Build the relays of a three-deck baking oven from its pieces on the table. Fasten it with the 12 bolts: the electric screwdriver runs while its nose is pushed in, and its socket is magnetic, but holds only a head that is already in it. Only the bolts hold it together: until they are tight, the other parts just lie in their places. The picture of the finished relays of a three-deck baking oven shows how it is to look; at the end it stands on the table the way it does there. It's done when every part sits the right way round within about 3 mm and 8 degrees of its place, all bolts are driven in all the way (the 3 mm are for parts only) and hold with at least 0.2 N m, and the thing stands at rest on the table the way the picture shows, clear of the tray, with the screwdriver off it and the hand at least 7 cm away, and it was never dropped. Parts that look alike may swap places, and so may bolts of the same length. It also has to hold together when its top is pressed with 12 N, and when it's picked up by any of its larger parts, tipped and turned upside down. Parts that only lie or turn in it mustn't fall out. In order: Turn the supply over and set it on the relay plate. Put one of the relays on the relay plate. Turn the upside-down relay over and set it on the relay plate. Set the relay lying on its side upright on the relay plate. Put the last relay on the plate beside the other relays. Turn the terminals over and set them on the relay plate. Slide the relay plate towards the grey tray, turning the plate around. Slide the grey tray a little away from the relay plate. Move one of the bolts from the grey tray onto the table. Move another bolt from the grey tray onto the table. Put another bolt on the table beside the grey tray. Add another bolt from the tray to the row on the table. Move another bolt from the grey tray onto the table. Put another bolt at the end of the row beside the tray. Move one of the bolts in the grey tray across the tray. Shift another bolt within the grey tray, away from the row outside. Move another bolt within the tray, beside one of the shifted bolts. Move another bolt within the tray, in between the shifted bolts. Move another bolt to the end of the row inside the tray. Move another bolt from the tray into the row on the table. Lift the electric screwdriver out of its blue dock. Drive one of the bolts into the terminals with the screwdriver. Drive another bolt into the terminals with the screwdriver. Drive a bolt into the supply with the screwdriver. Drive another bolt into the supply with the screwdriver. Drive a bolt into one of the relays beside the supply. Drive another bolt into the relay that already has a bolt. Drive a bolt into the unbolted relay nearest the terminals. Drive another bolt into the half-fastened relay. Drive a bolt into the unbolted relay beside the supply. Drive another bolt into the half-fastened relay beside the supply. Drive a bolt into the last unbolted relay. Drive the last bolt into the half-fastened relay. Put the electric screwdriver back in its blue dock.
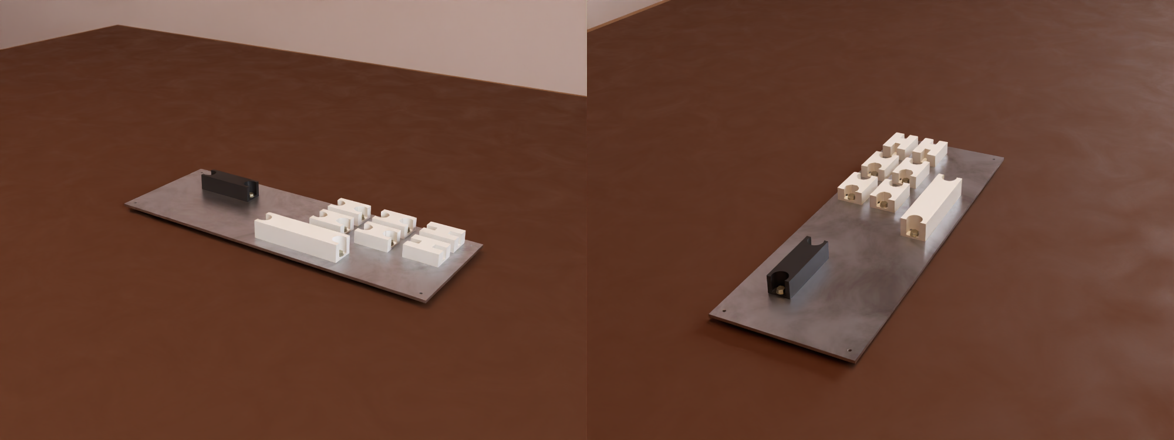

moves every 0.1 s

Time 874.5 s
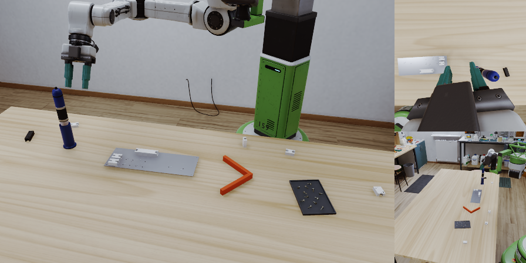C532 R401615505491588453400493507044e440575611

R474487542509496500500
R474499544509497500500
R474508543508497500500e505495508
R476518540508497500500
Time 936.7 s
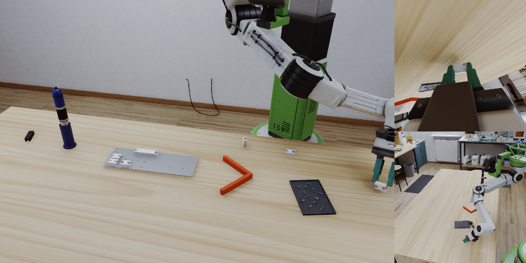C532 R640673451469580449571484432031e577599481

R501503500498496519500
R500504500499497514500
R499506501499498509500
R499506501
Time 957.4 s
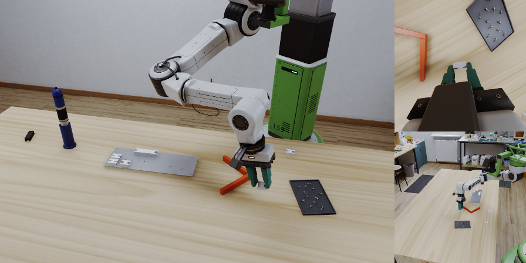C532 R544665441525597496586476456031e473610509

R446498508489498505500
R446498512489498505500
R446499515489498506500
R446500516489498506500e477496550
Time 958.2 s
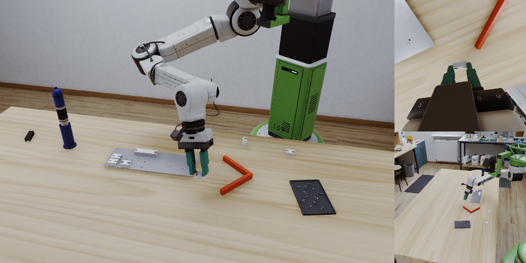C532 R499664454511594466593479470031e455608550

R451499523490498507500
R452501525489498507500
R451503526489498507500
R451504527490498507500
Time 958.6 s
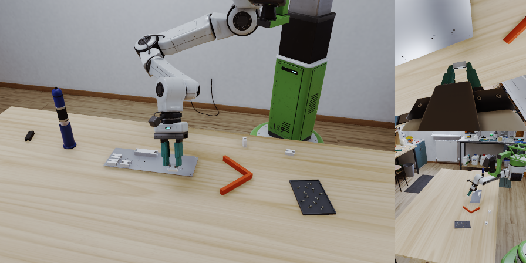C532 R478665464502588453596484475031e454608574

R451504527490498507500
R453505529490499507500
R454505531490499508500
R455506532491499508500e519502546
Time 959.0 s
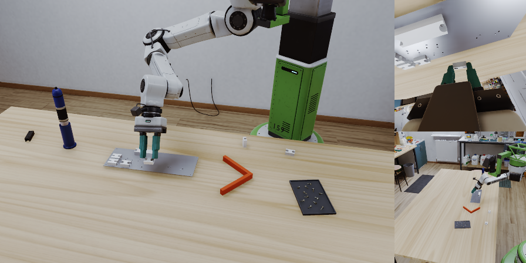C532 R458667476494580440597492479031e460608596

R459507531491499507500
R465509528492499507500
R474508522494499506500
R482508515496499503500
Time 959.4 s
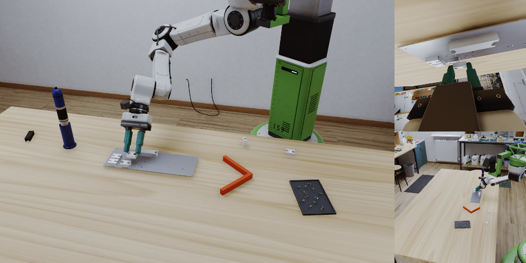C532 R443670488488572432598499482031e467609610

R490506508498500501500
R497504503
R500502501
hold
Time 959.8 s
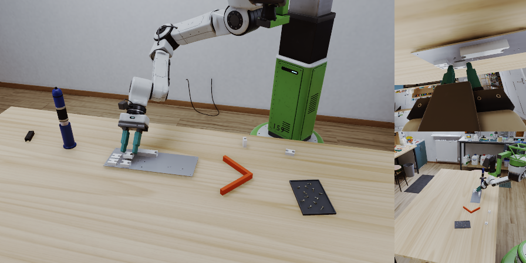C532 R440672490487570430598500482031e468609611

hold
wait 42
R500500500
R499502500500500501500
R499504500
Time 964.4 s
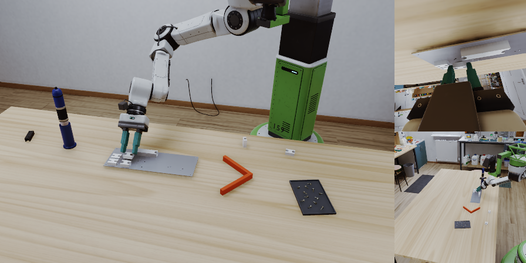C532 R440673490487570430598500482031e468609611

R500505500e503508500
R500505499
R500505499
R500503500
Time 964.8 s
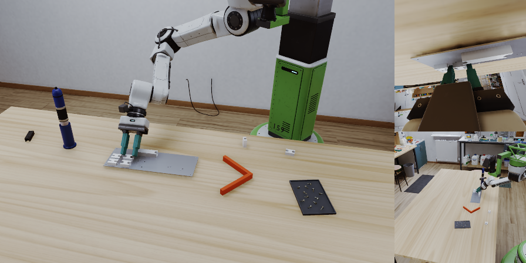C532 R440675490487570430598501482031e469612611

R500503500
hold
R500501500
R500501500
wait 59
R500501500500500500514
R500501500500500500506
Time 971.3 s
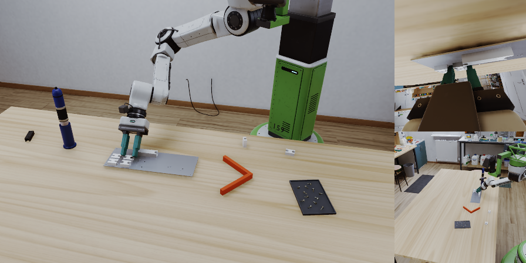C532 R440675490486570430598501482031e469612611

hold
hold
hold
R499498500
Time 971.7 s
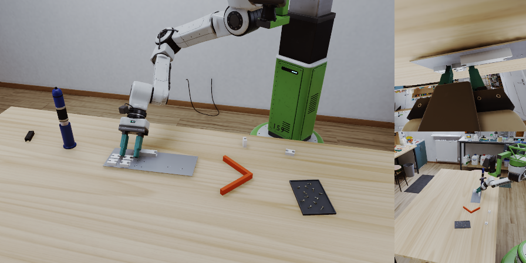C532 R440676490486570430598501482037e469612611

R500495500
R500488499
R500481500
R500471499
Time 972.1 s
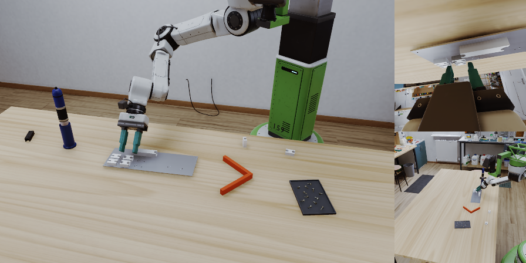C532 R440670490486570430598501482037e468609611

R501462499e492474503
R501455498
R500453500
R500452499e492461503
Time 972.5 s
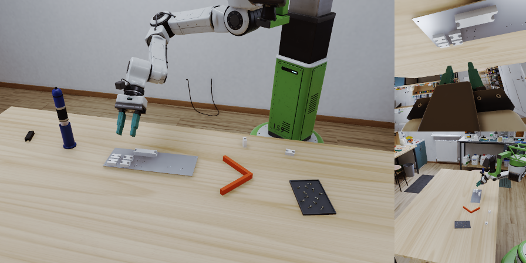C532 R440651490486570430598501481037e465596613

R500452499
R500453499
R499453500
R500453500e500457501
